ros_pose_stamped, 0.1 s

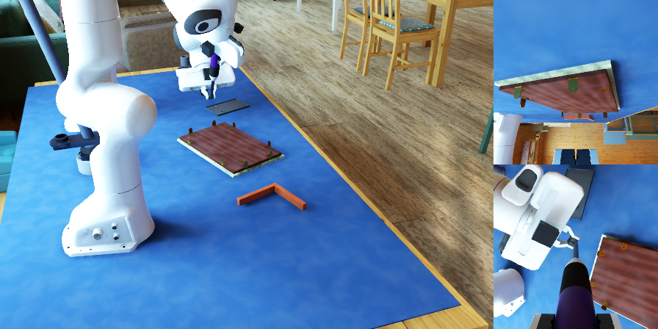R 420 87 279, 0 50 -86, 54 -73 -42, 31. L 419 198 108, -1 -73 -69, 100 0 -1, 1. Camera 60 -1442 758, 25 84 -49, 96 -29 -2
right_pose: {position: {x: 0.4198, y: 0.0869, z: 0.2786}, orientation: {x: -0.927, y: -0.271, z: -0.075, w: 0.249}}
right_gripper: {position: 0.0314}
left_pose: {position: {x: 0.4190, y: 0.1979, z: 0.1077}, orientation: {x: 0.648, y: 0.650, z: -0.282, w: 0.277}}
left_gripper: {position: 0.0014}

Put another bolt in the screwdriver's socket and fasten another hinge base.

right_pose: {position: {x: 0.4195, y: 0.0881, z: 0.2770}, orientation: {x: -0.927, y: -0.270, z: -0.077, w: 0.250}}
right_gripper: {position: 0.0004}
left_pose: {position: {x: 0.4191, y: 0.1996, z: 0.1057}, orientation: {x: 0.647, y: 0.650, z: -0.284, w: 0.278}}
left_gripper: {position: 0.0000}
